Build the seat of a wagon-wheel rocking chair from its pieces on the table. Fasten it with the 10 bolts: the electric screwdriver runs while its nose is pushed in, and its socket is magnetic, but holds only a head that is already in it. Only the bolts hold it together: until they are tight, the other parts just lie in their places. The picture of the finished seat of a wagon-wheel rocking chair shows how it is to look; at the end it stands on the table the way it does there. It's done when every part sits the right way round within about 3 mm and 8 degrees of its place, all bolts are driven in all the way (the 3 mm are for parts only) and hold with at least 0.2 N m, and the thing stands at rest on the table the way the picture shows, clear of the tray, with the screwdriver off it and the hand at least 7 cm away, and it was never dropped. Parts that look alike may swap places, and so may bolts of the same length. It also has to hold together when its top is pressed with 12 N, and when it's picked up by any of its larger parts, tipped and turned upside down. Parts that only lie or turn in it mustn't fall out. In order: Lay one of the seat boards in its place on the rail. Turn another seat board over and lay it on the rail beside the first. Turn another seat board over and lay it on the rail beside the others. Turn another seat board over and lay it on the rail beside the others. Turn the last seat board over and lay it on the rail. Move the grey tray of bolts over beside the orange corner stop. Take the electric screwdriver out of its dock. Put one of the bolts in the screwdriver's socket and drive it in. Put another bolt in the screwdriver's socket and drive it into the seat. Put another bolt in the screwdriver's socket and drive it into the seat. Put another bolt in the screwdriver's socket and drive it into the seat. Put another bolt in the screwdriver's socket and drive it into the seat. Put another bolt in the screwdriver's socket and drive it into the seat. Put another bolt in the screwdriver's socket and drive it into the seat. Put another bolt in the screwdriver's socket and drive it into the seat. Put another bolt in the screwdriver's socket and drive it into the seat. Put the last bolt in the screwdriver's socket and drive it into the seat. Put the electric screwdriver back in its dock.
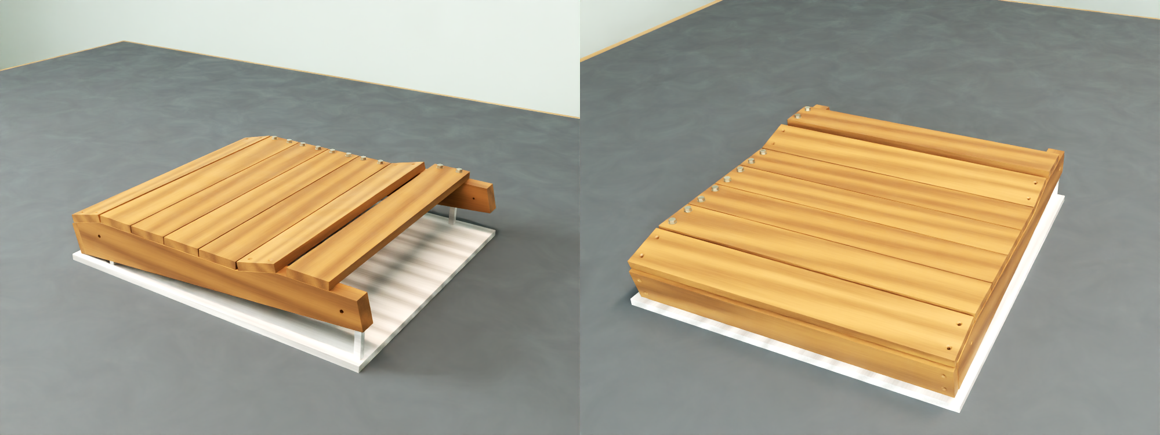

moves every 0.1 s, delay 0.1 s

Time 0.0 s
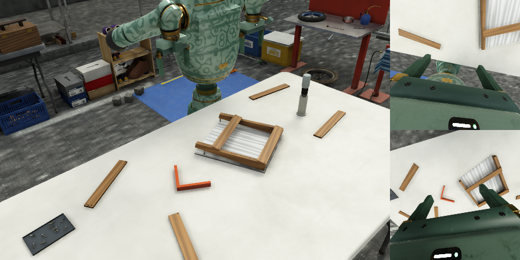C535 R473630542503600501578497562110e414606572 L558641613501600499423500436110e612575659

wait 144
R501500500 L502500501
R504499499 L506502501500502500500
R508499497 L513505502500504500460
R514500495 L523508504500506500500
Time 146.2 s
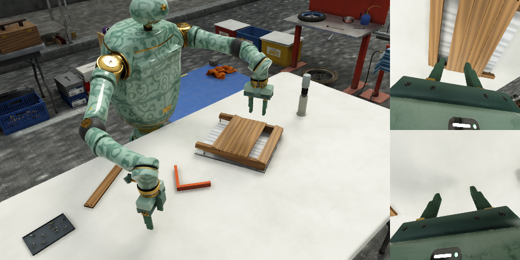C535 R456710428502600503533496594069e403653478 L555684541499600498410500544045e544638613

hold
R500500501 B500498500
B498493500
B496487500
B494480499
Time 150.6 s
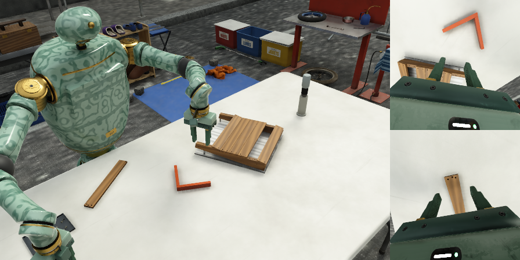C535 R395711381502600503534496594069e343653432 L496684494498600498411500545045e485638565

R500512499
R500511499
R500510500
R501506500
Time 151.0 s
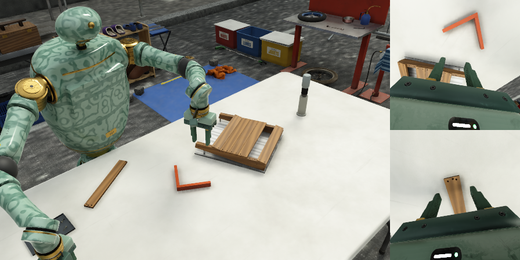C535 R395717381502600503534496594069e345655432 L496684494498600498411500545045e485638565

hold
hold
hold
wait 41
R499499501499500500488
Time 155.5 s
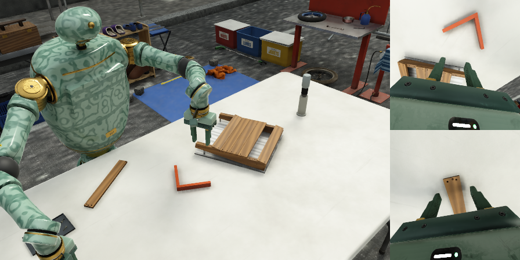C535 R395718381502600503534496594069e345656432 L496684494498600498411500545045e485638565

R498503501 L500497500
R497508500500501500500 L499493500499499500500
R498509500 L498488500497496502500
R498508501500500500492 L496483500494492505514
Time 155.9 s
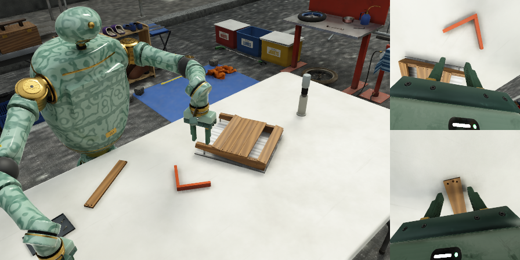C535 R395720380502600502535497594057e345657433 L495682493498600497410500544045e485637566

R499505501 L492480500490487509500
R500502500500500500492 L489479500487482513500
L485479501485478517500
R500499500499500500489 L482479502484477520500
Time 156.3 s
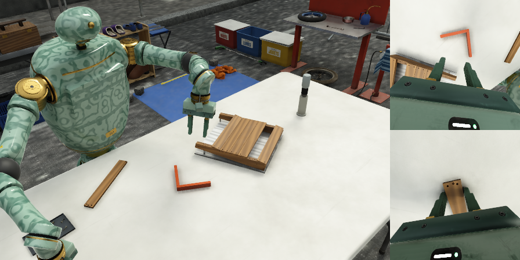C535 R395722381502600503535497594041e345658433 L492673493485597479403490523045e489636572

L480480502485477523500
R499499501 L480480502487478525500
L480479502488479527500
R500499500500500500491 L480478502488480529500
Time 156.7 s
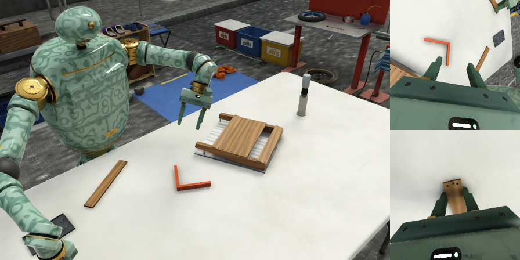C535 R394722381502600502535498594037e345658433 L483664494466581452409458494059e493641587

R500496500 L481478503489482530500
R500492501 L481478504491484531500
R501486505502501498500 L481478504491486532500
R504481510504502497500 L481477504492488534500
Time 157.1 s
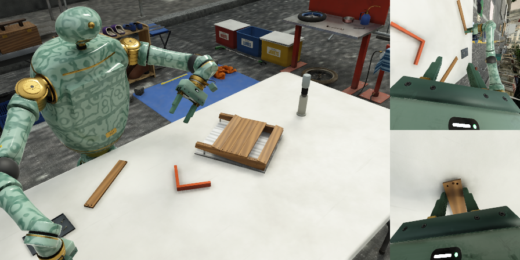C535 R395720381502600502535497594037e345657433 L475655496451553431441422482059e493649599

R508476518507502496500 L482476504492491535500
R512473526509503494500 L483477504493493534500
R516473535512504492500 L485480505494495530500
R518473542514504492500 L488483505495497526500
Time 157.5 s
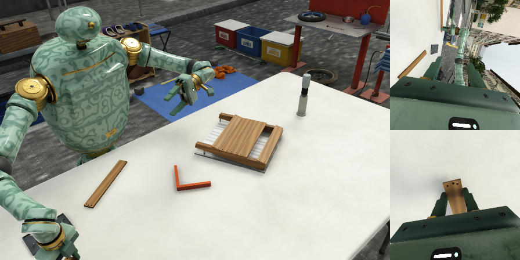C535 R399709390510599512538485591037e341654432 L468645498442519421489402484059e490659607

R519474545514504492500 L491488503496499519500
R519474546515505492500 L494492502498500513500
R520474546516505492500 L496496501499500507500
R520473546515504492500
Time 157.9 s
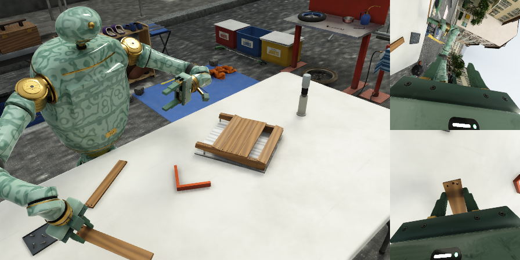C535 R408698409524592530541462583037e335652432 L465640499441501419515402488059e487665610

R520473546515504492500
R520472546516504492500
R520472545516503492500
R520472544516503493500
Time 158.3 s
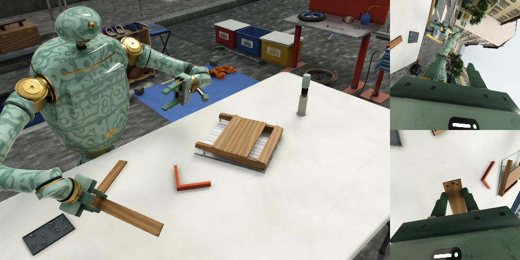C535 R417686428536580547540441570037e333651432 L465640499441501419515402488059e487665610

R520472544516504493500
R520472545515504493500
R519471545515503493500
R519470544516503493500
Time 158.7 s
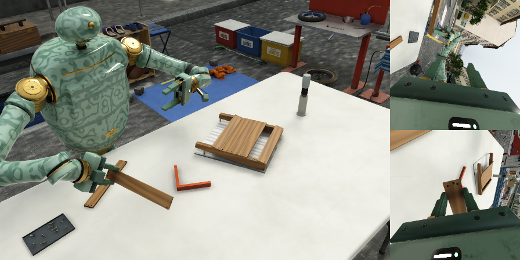C535 R426674447547564561537423553037e333652432 L465640499441501419515402488059e487665610

R519470544517503493500
R520471544516502493500
R520471544516502494500
R520471544516502494500 L500499501
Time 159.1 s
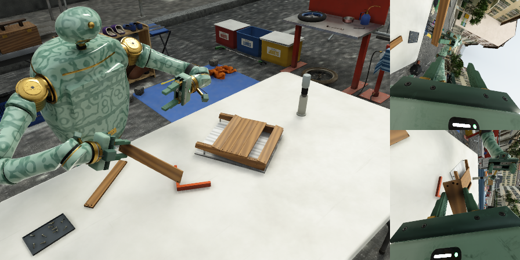C535 R435662466554544572530410532037e336655433 L465640499441501419515402488059e487665610

R520471543516502494500
R519471543516502494500
R519471542516502494500
R518471541516501494500
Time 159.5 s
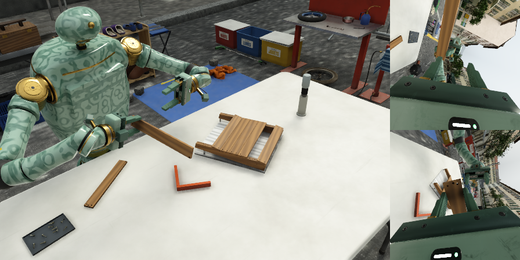C535 R444649484559522578523403510037e344661434 L465640499441501419515402488059e487665610

R516474537515501494500
R513479531512501495500
R509485522509501497500
R505490514506500498500
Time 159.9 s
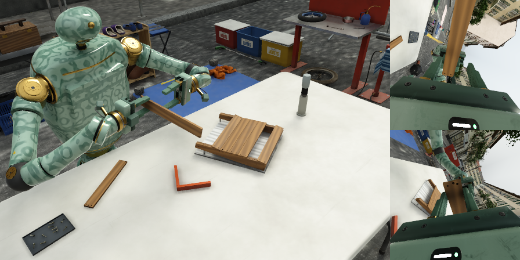C535 R451639499560502580515402490037e354667438 L465640499441501419515402488059e487665610

R503494507
R501497503501500499500
hold
hold
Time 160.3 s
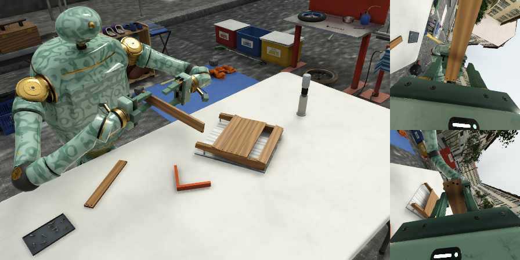C535 R452637502560498580514402486037e357669439 L465640499441501419515402488059e487665610

hold
B500501499
B501507490
B503517473
B506528457
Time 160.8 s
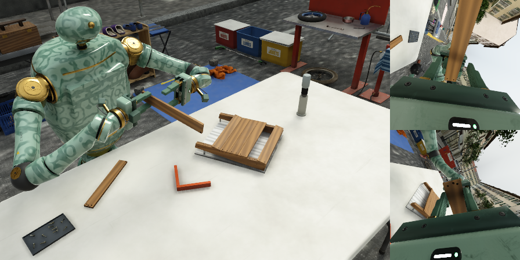C535 R452637501562497578513402486037e356669440 L464640498439501420515402488059e488665610

B508535446
B508538442
B508536444
B507530454
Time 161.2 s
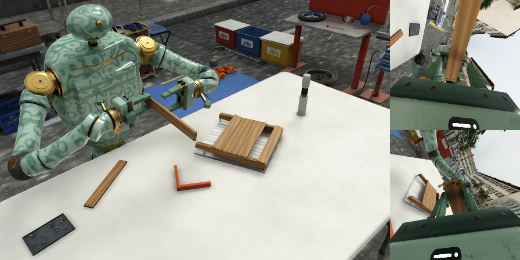C535 R452637497574497567511402484037e348669452 L464640492427501431513402485059e504665599

B504520470
B501509487
hold
hold
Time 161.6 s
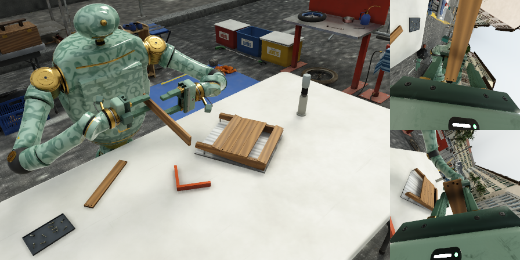C535 R452637495579497561510402483037e344669460 L463640490422501437512402484059e514665591

hold
hold
hold
hold
hold
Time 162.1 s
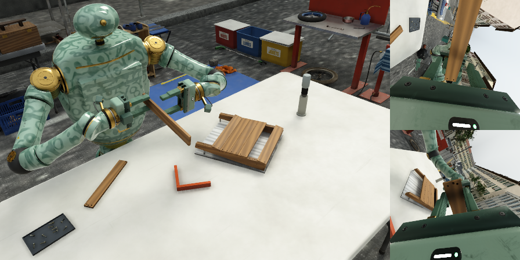C535 R452637495579497561510402483037e344669460 L463640490422501437512402484059e514665592

hold
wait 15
L499499500500500500490
L497499499
L495499497500499500500
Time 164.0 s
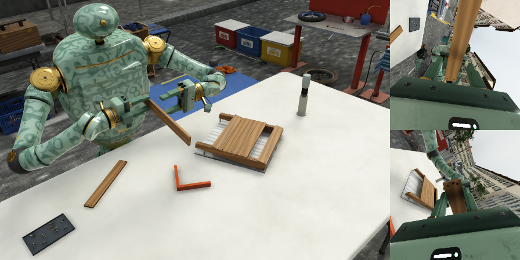C535 R452637495579497561510402483037e344669460 L463640490422501437512402484049e514665592

L492499494
L490499493500499500500
L492498494
L495498497
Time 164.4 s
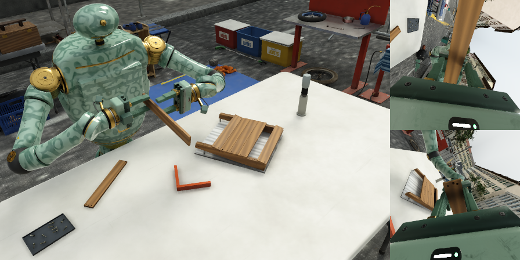C535 R452637495579497561510402483037e344669460 L460640487423501436512402484049e513665589

L498499499
hold
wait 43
L500500500500500500492
hold
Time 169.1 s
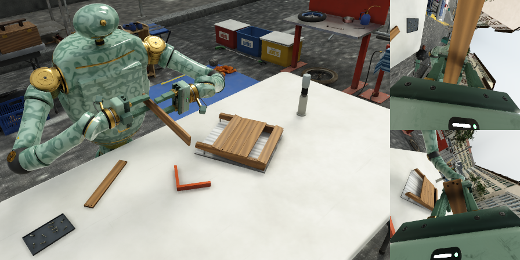C535 R452637495579497561510402483037e344669460 L459640486423501436512402484049e513665588

L499499501
L499499501
L500499501500500500490
hold
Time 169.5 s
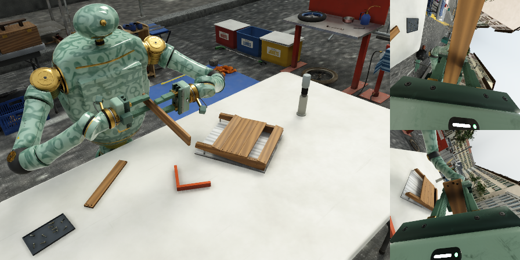C535 R452637495579497561510402483037e344669460 L459640486423501436512402484041e513665588

L500499500
hold
R499500501500500500518 L499499500500499500493
L500499501500499500504
L500499501
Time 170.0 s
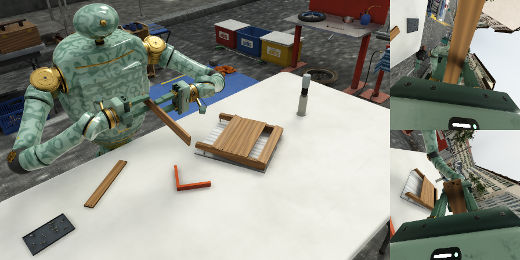C535 R452637495579497561510402483053e344669460 L459640486424501435512402484037e513665588

hold
L499500500
R500499500
hold
R497500499
R494500496
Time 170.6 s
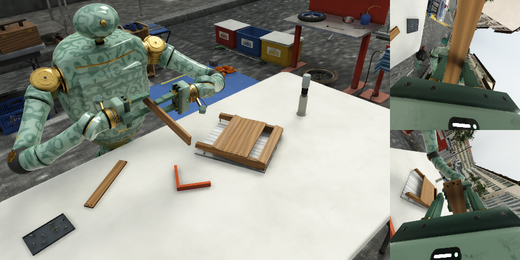C535 R452637495579497561510402483055e344669460 L459640486424501435512402484037e513665588

R489500491498500500500
R484501487496500500514
R478505484490499499500 L502500502501500500500
R475511482483499498500 L506501504503500500500
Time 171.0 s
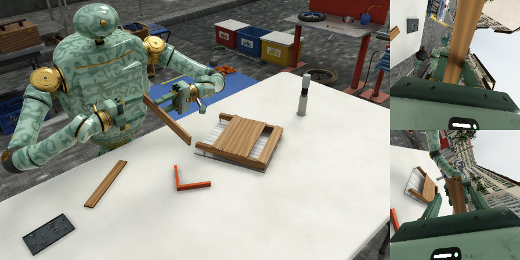C535 R446638491579500561510401488069e339668460 L459640486424501435512402484037e513665588

R474520482475497497500 L514505507508500500500
R473528484467495496500 L523510509514500500500
R474535486463492496500 L534515511520498500500
R474540487461489497500 L542519513526497500500
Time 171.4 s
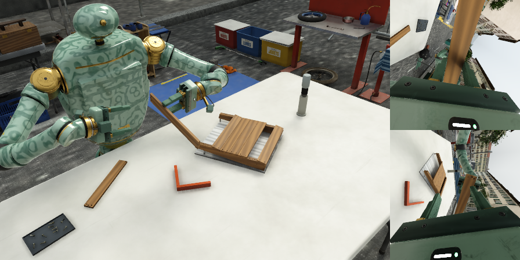C535 R434648483577522560505405529069e328664460 L467644489424512436512406468037e516661592

R474542487460486498500 L547522514529495499500
R474542487461483499500 L549523514530493499500
R474541486463481500500 L550523514530491498500
R474541486464479501500 L550522515529490498500
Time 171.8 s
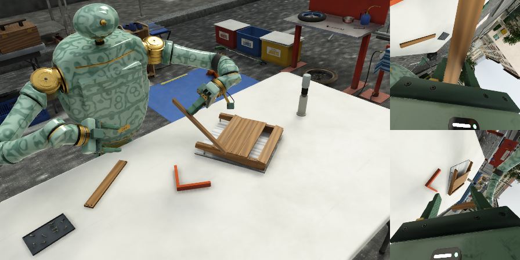C535 R423666478565555553490437577069e322661461 L488654495430540441516428432037e520649597

R473541486466476502500 L549522515529488497500
R472541486468474503500 L549522515528486496500
R472540485470472505500 L549522515527485496500
R472540485471471507500 L550522515527484495500
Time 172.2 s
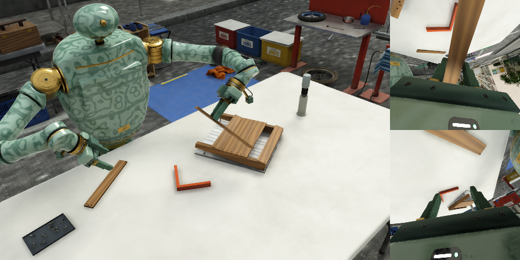C535 R411685472545580539459479589069e318660463 L511663501443567452528461412037e522639597

R472540485473470508500 L551522515526482494500
R471539485475469510500 L550521515524481493500
R473537486478469511500 L549522515523480491500
R477537488482470512500e504514505 L548524515522479490500
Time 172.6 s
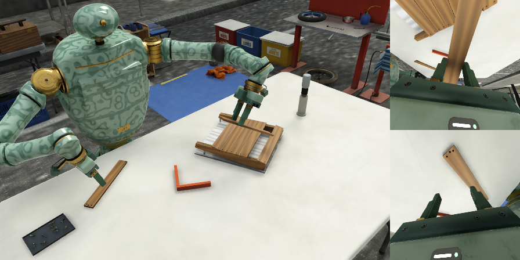C535 R398702466519596519424502564069e317662464 L533673508461586468551491414037e521633590

R482533490486475511500 L541529513521478489500
R488527493490482509500 L533533510519478488500
R493519496494489506500 L523538507517479488500
R497512499497494503500 L514541504515480488500
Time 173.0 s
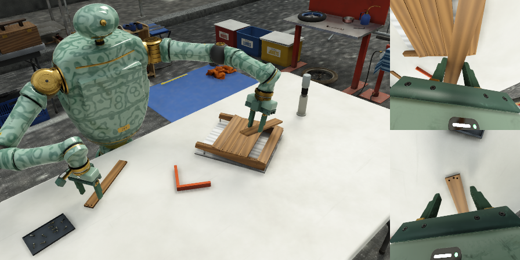C535 R391716462500600504406498535069e319667466 L550686513483598487576504435037e519631582

R499505500 L507538502511484489500
L502532501508488491500e497506492
L499523501505492495500
L499513500502497497500
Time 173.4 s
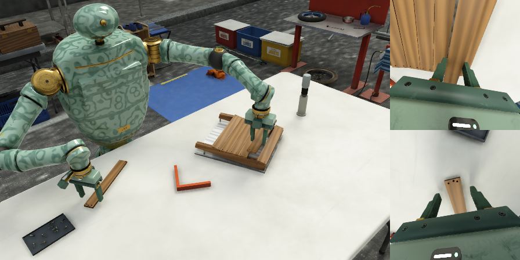C535 R391718461498600503405497532069e319669467 L553702514499600501589501455037e518635576

L499506500
L499502500500500500500
hold
hold
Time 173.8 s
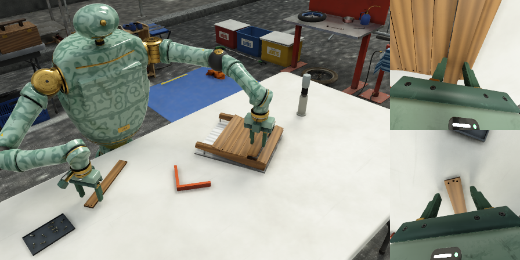C535 R391718461498600503405497532069e319669466 L553704514500600502590500457037e517636576

hold
hold
L500499500
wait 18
L500502502
L501505503
L502507504
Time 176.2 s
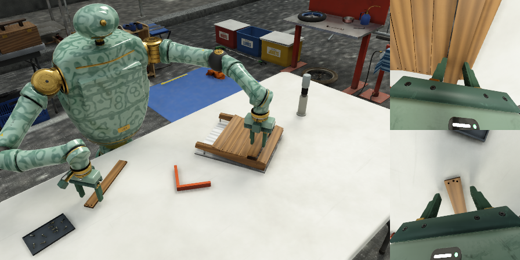C535 R391718461498600503405497532069e319669466 L553705514500600502590500456037e517636575

L502507505
L501507503
L500506501
L499504501
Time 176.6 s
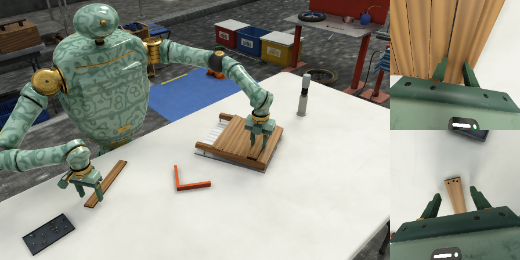C535 R391718461498600503405497532069e319669466 L554708516500600502590500456037e517638576

L498502501
hold
hold
hold
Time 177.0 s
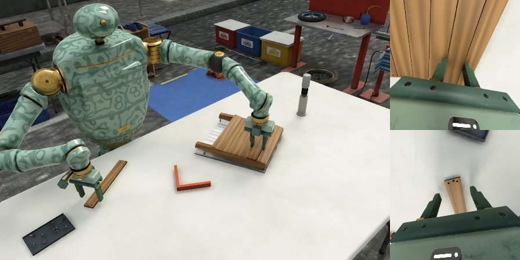C535 R391718461498600503405497532069e319669466 L553710516500600502590500456037e517639576

hold
hold
hold
L499500500
hold
L499500501
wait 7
L500500500500500500514
L500500500500500500504
hold
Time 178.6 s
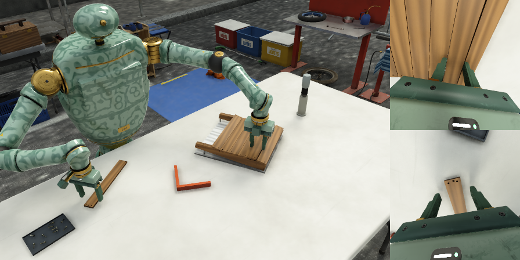C535 R391718461498600503405497532069e319669466 L553710516500600502590500456051e517639576

hold
L500500501500500500504
hold
hold
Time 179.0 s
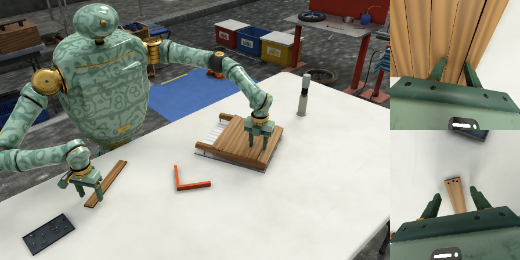C535 R391718461498600503405497532069e319669466 L553710516500600502590501456045e517639576

L500500500
L500499500
L500496500
L500490501
L500482503
L501473505
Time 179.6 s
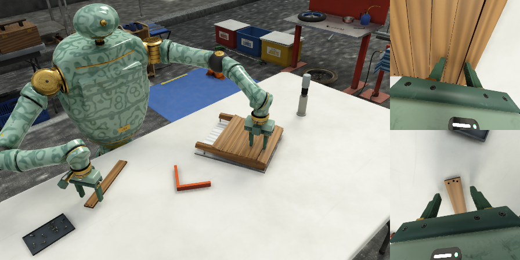C535 R391718461498600503405497532069e319669466 L554708516500600502590501456045e518638577

L502466506
L503462507
L503463507
L503470506
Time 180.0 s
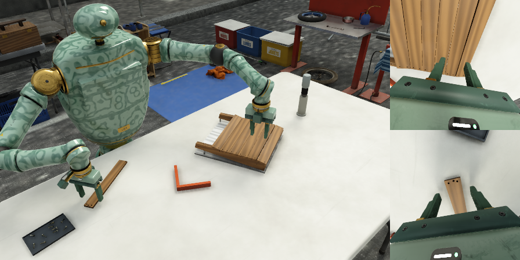C535 R391718461498600503405497532069e319669466 L555694519501600501590500456045e519631581

L501480504
L500489502
L500495501
hold
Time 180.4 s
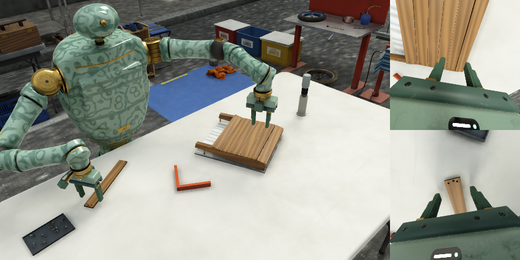C535 R391718461498600503405497532069e319669466 L555684520500600502590500456045e520627583

hold
hold
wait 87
R500497500
R500493500
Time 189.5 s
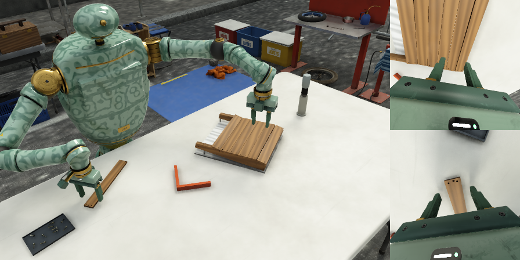C535 R391718461498600503405497532069e319669466 L555684520500600502590500456045e520627583

R499488501
R499485501
R499485500
R499487500
